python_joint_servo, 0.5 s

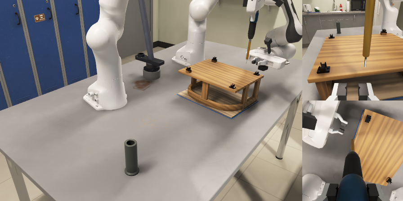R joints 31 18 22 90 -8 73 44, 482 137 375, 2 0 -100, 18 -98 0, 34. L joints -35 37 34 124 61 81 28, 516 179 160, -26 -97 -2, -97 26 -2, 14. Camera 939 -1093 620, -58 67 -47, 76 65 0
right.servo_j([0.542, 0.309, 0.384, 1.574, -0.135, 1.267, 0.767])
right.gripper.move(0.034)
left.servo_j([-0.618, 0.653, 0.588, 2.170, 1.063, 1.414, 0.495])
left.gripper.move(0.014)

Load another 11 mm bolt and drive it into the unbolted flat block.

right.servo_j([0.570, 0.077, 0.437, 1.840, -0.052, 1.220, 0.840])
right.gripper.move(0.000)
left.servo_j([-0.685, 0.522, 0.481, 2.209, 0.865, 1.370, 0.315])
